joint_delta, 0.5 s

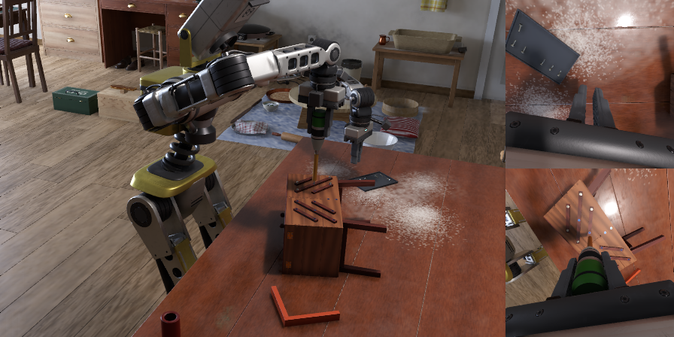R joints 119 12 -97 86 -61 92 -17, 411 6 335, 0 -1 -100, 100 0 0, 37. L joints 81 73 -90 108 -95 83 29, 400 355 123, 0 0 -100, -9 -100 0, 12. Torso joints 392. Base. Camera 987 -1352 885, -45 79 -41, 86 50 2

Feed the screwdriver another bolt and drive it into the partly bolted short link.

R501500501500501501500463 L464520510482489472826500
